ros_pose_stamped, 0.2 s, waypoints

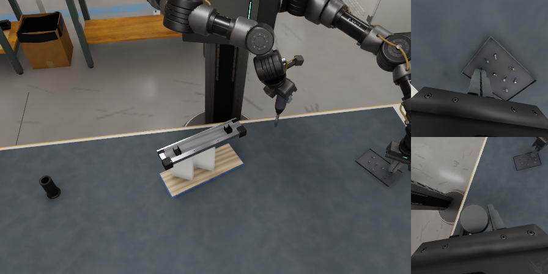R 432 209 296, -35 36 -86, 71 71 1, 37. L 491 669 15, 0 0 -100, -33 -95 0, 2. Base. Camera 1267 30 1099, -62 -6 -78, -10 99 1
right_pose: {position: {x: 0.4324, y: 0.2086, z: 0.2960}, orientation: {x: -0.368, y: -0.892, z: -0.105, w: 0.239}}
right_gripper: {position: 0.0373}
left_pose: {position: {x: 0.4914, y: 0.6685, z: 0.0150}, orientation: {x: -0.986, y: 0.166, z: 0.000, w: 0.001}}
left_gripper: {position: 0.0016}
base: {forward: 0.0000, left: 0.0000, turn_left: 0.000}

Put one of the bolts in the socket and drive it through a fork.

right_pose: {position: {x: 0.4332, y: 0.2096, z: 0.2967}, orientation: {x: -0.368, y: -0.892, z: -0.104, w: 0.240}}
right_gripper: {position: 0.0272}
left_pose: {position: {x: 0.4916, y: 0.6650, z: 0.0271}, orientation: {x: -0.985, y: 0.170, z: -0.002, w: -0.005}}
left_gripper: {position: 0.0000}
